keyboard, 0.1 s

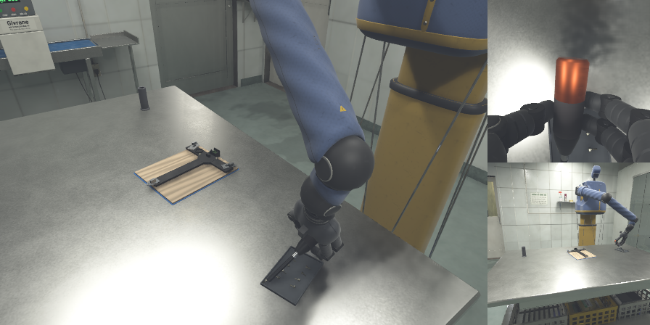R 172 597 582, 12 88 45, 66 27 -70, 27, tips 0 -26 176, 15 23 178, -15 23 178. Base. Camera 669, 0 54 84, 100 0 0

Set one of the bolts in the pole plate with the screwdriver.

> a1 k2 e1 l2 x15
